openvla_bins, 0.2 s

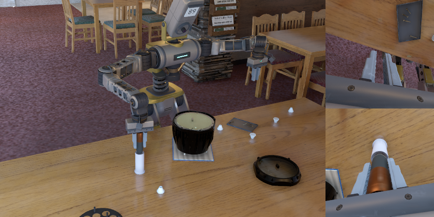R -100 155 1625, -2 90 43, -96 10 -25, 30. L 513 -169 2093, -3 90 44, -84 22 -49, 14. Base. Camera 991, 2 -90 -44

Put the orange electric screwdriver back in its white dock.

128 129 128 129 128 128 133 128 128 128 128 128 128 33 128 128 128
